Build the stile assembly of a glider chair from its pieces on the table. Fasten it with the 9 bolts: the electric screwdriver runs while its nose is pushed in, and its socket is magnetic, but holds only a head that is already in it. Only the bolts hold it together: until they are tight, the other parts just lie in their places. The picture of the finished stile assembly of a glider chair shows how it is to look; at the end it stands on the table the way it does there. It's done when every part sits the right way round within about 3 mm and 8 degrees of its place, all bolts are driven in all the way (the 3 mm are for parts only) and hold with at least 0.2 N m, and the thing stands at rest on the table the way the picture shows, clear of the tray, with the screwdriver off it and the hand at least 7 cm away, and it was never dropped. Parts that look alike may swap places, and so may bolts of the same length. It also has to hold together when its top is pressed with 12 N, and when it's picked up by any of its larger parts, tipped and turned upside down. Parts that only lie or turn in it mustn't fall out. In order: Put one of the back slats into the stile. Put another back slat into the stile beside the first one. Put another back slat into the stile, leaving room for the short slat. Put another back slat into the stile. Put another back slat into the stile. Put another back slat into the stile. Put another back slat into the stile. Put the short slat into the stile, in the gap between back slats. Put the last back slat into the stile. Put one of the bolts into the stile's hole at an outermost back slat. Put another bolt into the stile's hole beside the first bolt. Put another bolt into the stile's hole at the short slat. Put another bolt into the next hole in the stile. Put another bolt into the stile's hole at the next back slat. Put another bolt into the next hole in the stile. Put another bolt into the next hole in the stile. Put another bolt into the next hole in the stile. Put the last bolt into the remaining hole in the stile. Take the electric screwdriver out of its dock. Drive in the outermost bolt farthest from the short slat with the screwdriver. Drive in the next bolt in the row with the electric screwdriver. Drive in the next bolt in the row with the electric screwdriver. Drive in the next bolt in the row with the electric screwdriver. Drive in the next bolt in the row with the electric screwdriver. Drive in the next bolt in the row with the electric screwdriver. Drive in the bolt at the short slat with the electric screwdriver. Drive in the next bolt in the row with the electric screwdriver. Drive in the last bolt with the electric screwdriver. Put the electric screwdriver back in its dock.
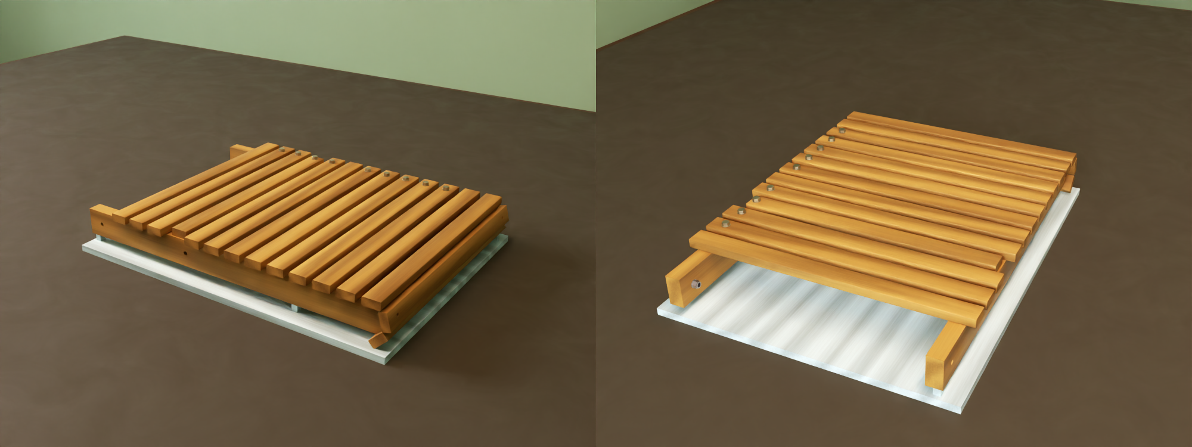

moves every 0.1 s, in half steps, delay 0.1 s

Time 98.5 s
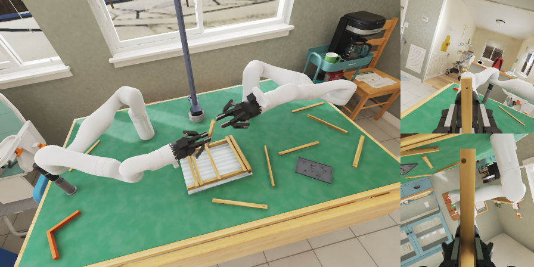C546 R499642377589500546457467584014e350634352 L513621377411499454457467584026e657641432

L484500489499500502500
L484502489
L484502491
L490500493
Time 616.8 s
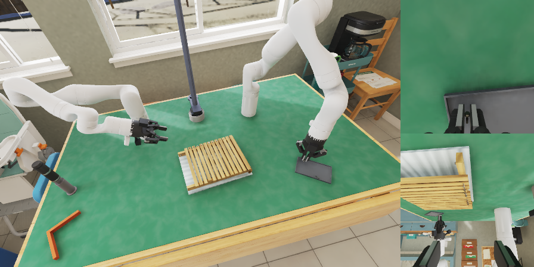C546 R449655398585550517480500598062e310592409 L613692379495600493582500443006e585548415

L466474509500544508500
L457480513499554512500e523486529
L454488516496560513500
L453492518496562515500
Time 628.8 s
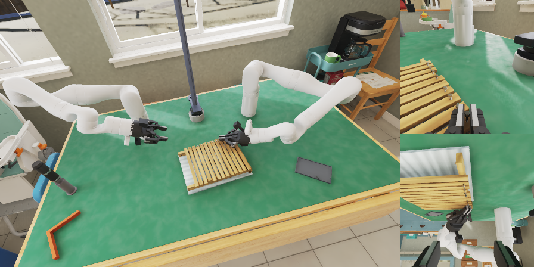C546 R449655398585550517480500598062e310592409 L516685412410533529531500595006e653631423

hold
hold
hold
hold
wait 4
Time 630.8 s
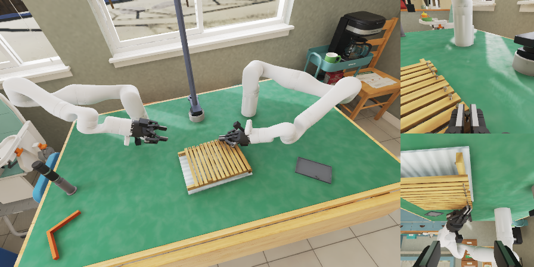C546 R449655398585550517480500598062e310592409 L516685412410533529531500595006e653631423

hold
hold
hold
hold
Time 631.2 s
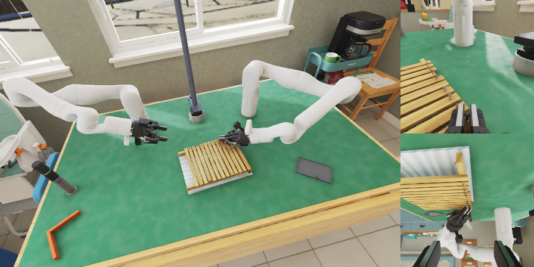C546 R449655398585550517480500598062e310592409 L516685412410533529531500595006e653631423

L500500500500500500504
hold
hold
hold
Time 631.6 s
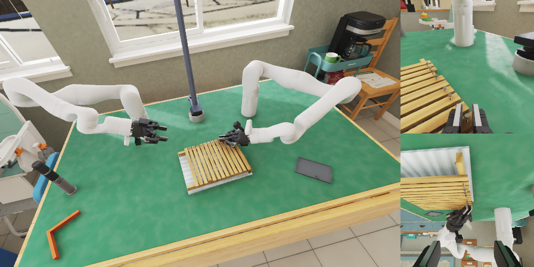C546 R449655398585550517480500598062e310592409 L516685412410533529531500595010e653631423

hold
L501496498
L504490499
L509484496502500499500
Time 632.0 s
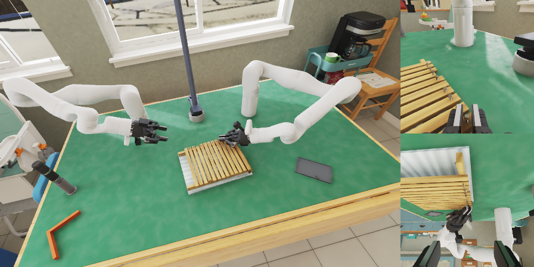C546 R449655398585550517480500598062e310592409 L516684412410533529531500595011e653631423

L516480494505498495500
L527480487509496490500
L539480480515492484500
L552486469524488476500
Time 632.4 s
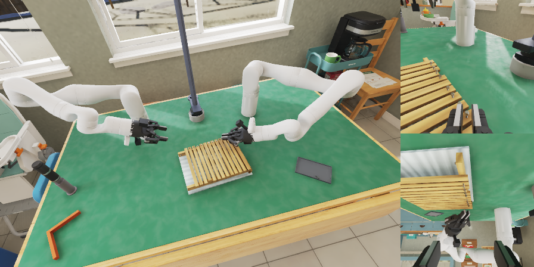C546 R449655398585550517480500598062e310592409 L520680410411536529529494596011e653624424

L564492464530484469500
L577500457535478464500
L583506455539474459500
L588508452539470457500
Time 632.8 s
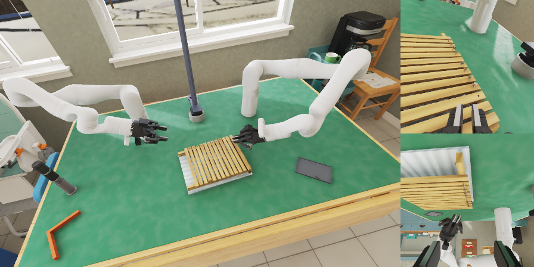C546 R449655398585551517480500598062e310592409 L535679402418550527511467594011e651604427

L588508452537468457500
L589508451535466458500
L587510450535464458500
L587512450533460457500
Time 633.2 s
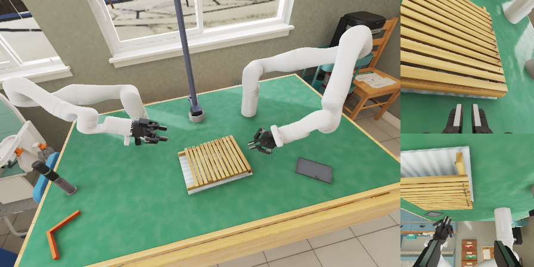C546 R449655398585551517480500598062e310592409 L553680392430567524475445580011e642582427

L589510451529458458500
L589508451527456458500
L587506452524456459500
L585506451522454460500
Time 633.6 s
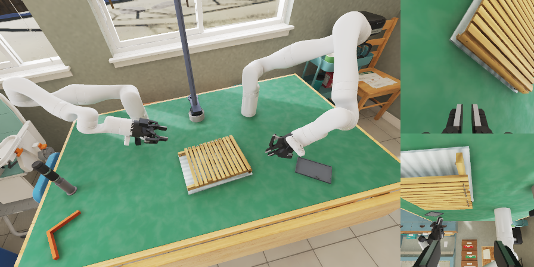C546 R449655398585551517480500598062e310592409 L572682381445581520437444553011e631569425

L586508454520452460500
L587510452517450461500
L588510452513448460500
L590508453511446462500
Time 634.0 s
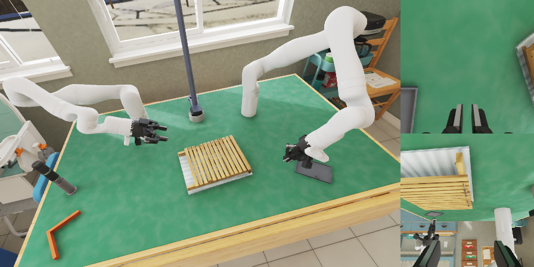C546 R449655398585551517480500598062e310592409 L590683371463591515410460518011e620562421

L587504452508446463500
L585504451506448464500e463496475
L580504454503450468500
L572506460502456471500
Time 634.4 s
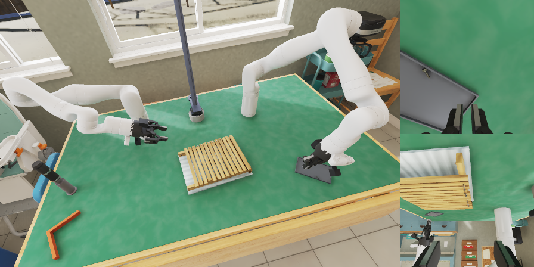C546 R449655398585551517480500598062e310592409 L608684361482598510403484479011e612560416

L559510467500464477500
L541508474499474483500
L529506485499484487500
L512502493500492492500
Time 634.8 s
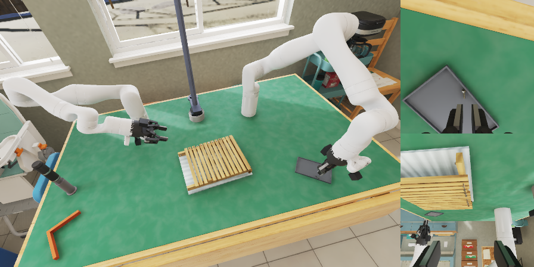C546 R449655398585551517480500598062e310592409 L619685355494600507410498456011e607561411

hold
hold
hold
hold
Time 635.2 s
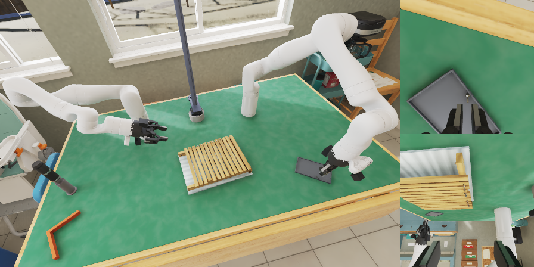C546 R449655398585550517480500598062e310592409 L620685354497600507411500454011e606562410

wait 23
L500502500500496500503
L500504500498490499503
L501506498499482498496
L499506496499470498500
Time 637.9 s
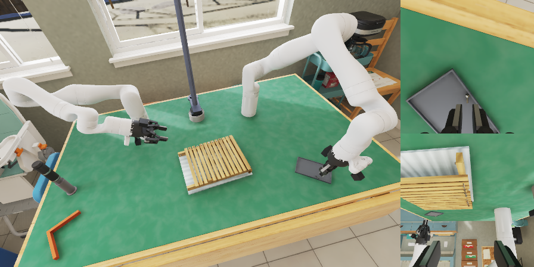C546 R449655398585550517480500598062e310592409 L620686354497600507413500451014e606561410

L495508495497458497487
L495512496495448495500
L493512494495444495500e456492485
L494514492495444495500
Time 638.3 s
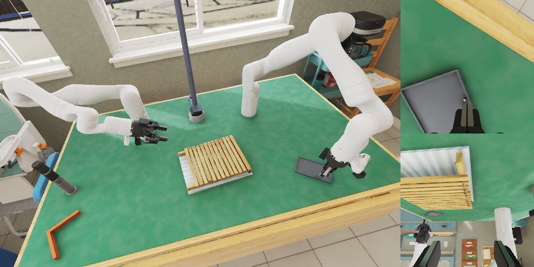C546 R449655398585550517480500598062e310592409 L620688353498600504430501428000e602561409

L498514493495448495500
L497514495497458497500
L497512497497470497500
L498514499499482498500
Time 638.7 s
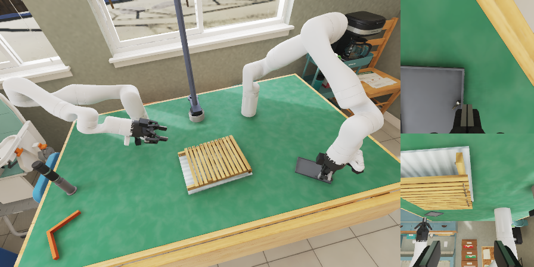C546 R449655398585551517480500598062e310592409 L619690352500600500461500408000e595560406

L498514499500492500500
L500514500500498500500
L500514500
L498512499500500500500
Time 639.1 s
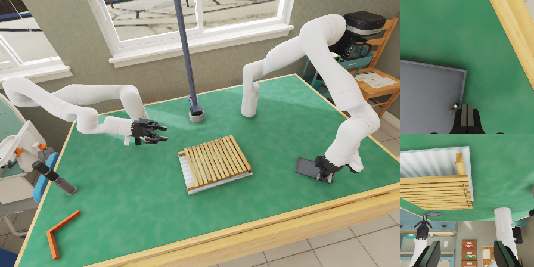C546 R449655398585551517480500598062e310592409 L619693352501600499470500405000e594561405

L498508499
L500504500
hold
hold
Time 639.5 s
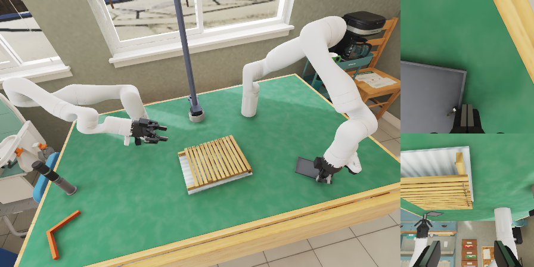C546 R449655398585550517480500598062e310592409 L618695352501600499470500405000e595562404

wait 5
L502502501
L501502502
L503502505
L502502509
L504502509
